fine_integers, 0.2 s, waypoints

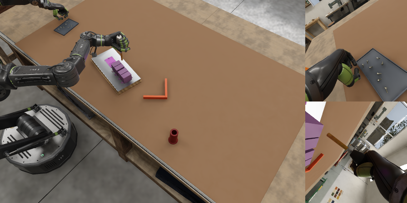R 592 -492 962, 14 -98 -11, 98 15 -13, 0, tips 36 64 103, 19 35 72, 5 34 72, -9 30 67, -20 29 65. L 643 199 778, 2 -21 -98, -99 12 -4, 0, tips 17 -35 106, 18 -58 108, 6 -43 74, -10 -40 66, -22 -39 59. Base. Camera -36 -1171 1863, 42 35 -84, 64 -77 0
59196,-49196,96218,11010,14516,-11470,0,3599,6430,10279,1934,3501,7209,518,3419,7165,-889,2987,6749,-2037,2876,6527,64293,19865,77760,19829,-22533,2576,43,1745,-3528,10647,1850,-5825,10756,617,-4316,7396,-996,-3992,6617,-2167,-3919,5912,0,0,0

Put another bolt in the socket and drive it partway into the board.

59184,-49184,96268,11048,14559,-11441,0,3336,7369,9705,2070,4296,5511,506,4214,5364,-914,3982,4958,-2231,3879,4830,64238,19696,77648,19931,-22449,2568,0,1809,-3551,10624,1838,-5733,10714,610,-4309,7375,-1001,-4062,6532,-2154,-3914,5909,-1,-7,-2
